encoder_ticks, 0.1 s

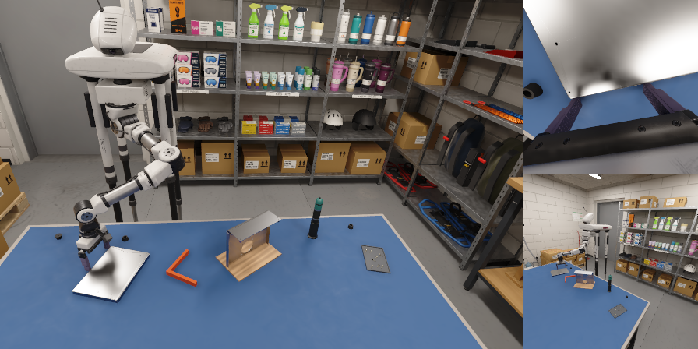R joints -47 84 109 106 -79 -73 45, 699 -52 780, 0 0 -100, 95 -30 0, 110. Torso joints 677. Base. Camera 1642 414 1700, -85 15 -50, 14 99 7
1517,3007,3286,3259,1149,1212,2565,110,677,0,0,2048

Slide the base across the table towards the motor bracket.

1481,3013,3294,3264,1146,1220,2659,110,677,0,0,2048
